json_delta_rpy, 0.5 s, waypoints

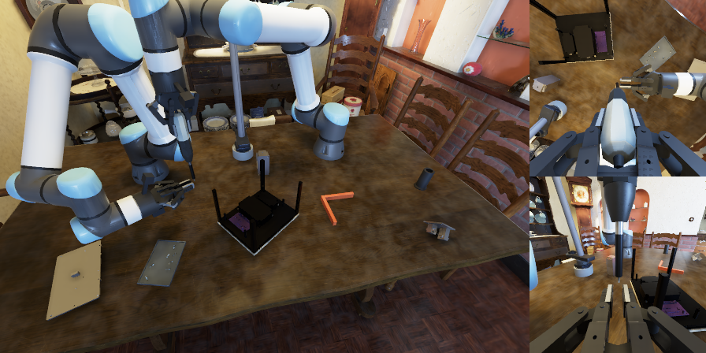R 357 -229 919, -50 86 -8, 87 50 -1, 13. L 343 -197 1128, 0 -1 -100, 50 -86 1, 32. Camera 957 -89 1446, -74 15 -66, 20 98 0

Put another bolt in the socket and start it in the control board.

{"right": {"position": {"x": 31.3, "y": -29.5, "z": -14.8}, "rotation": {"roll": -7.2, "pitch": -9.8, "yaw": 6.7}, "grip": 0.12}, "left": {"position": {"x": 17.9, "y": 49.4, "z": -32.1}, "grip": 0.26}}
